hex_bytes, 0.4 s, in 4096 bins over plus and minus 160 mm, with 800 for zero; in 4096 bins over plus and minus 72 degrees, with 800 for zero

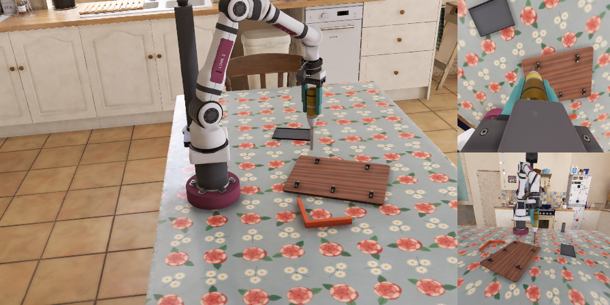R 234 616 1471, 3 100 5, 80 0 -60, 36. Camera 819, -3 46 89, 100 7 0

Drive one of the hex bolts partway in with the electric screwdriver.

7D08E885D81180B690ABB
